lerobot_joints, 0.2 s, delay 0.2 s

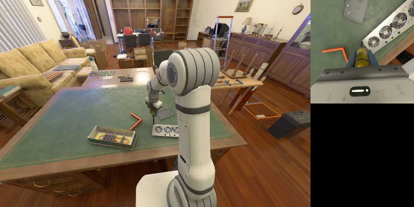R joints -11 20 112 1 48 -122, 522 89 159, 0 1 -100, -74 -67 -1, 33. Torso joints 430. Base. Camera 7 140 709, 74 -9 -66, -12 -99 0
{"j1.pos": -10.7, "j2.pos": 19.9, "j3.pos": 112.4, "j4.pos": 0.6, "j5.pos": 48.2, "j6.pos": -121.9, "grip.pos": 30, "t1.pos": 429.8, "forward.pos": 0.0, "left.pos": 0.0, "turn_left.pos": 0.0}

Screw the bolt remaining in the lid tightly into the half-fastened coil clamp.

{"j1.pos": -11.3, "j2.pos": 17.9, "j3.pos": 111.8, "j4.pos": 0.6, "j5.pos": 50.8, "j6.pos": -121.2, "grip.pos": 0, "t1.pos": 430.1, "forward.pos": 0.2, "left.pos": 0.0, "turn_left.pos": 0.0}
